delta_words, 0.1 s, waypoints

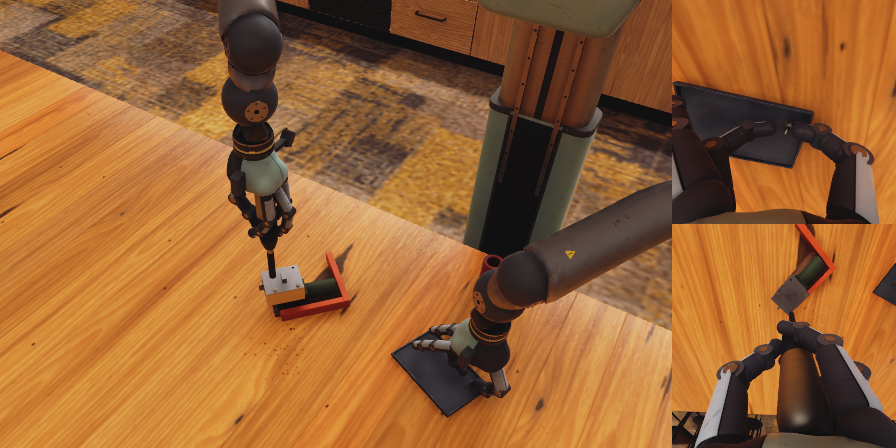R -121 685 733, -2 100 1, 89 2 -45, 25, tips 0 -9 144, 23 2 146, 0 34 146, -23 -1 145. L 229 909 580, -3 100 4, 67 5 -74, 15, tips 0 17 129, 23 -102 129, 0 -16 131, -23 -103 129. Base. Camera 1679, 0 69 73, 100 0 0

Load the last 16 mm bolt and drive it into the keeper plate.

R up 1 cw 1 close 14t500518491i500499499m500473492r500500500 L left 8 away 8 tipaway 0 close 1t500500500i500500500m500500500r500501500 B500500500
